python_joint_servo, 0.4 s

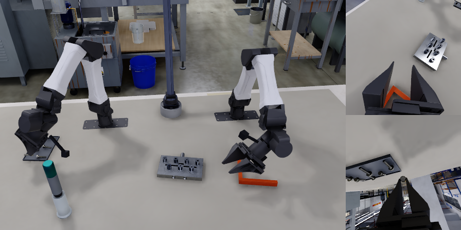R joints -34 0 127 27 131 58, 287 -550 53, -9 -72 -69, 98 -17 6, 14. L joints -2 22 109 34 42 110, 466 160 89, 21 -73 -65, -96 -26 -1, 45. Camera 1211 -80 847, -81 6 -58, 8 100 -1
right.servo_j([-0.587, -0.003, 2.225, 0.477, 2.279, 1.016])
right.gripper.move(0.014)
left.servo_j([-0.035, 0.380, 1.896, 0.592, 0.739, 1.918])
left.gripper.move(0.045)

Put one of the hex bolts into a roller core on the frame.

right.servo_j([-0.446, -0.001, 2.115, 0.613, 2.093, 1.127])
right.gripper.move(0.011)
